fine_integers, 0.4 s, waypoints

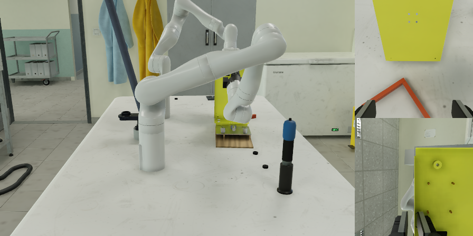R 403 45 1054, 8 92 38, 3 38 -92, 15. L 424 329 953, -5 -64 -77, -100 8 0, 85. Camera 166 -1569 1303, -1 96 -28, 100 1 -1
40282,4470,105435,-11801,520,-774,1473,42424,32927,95312,17297,-18830,6294,8540

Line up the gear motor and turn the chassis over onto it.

40080,372,103993,-12843,536,-771,1394,42435,32893,95328,17249,-18833,6223,8540
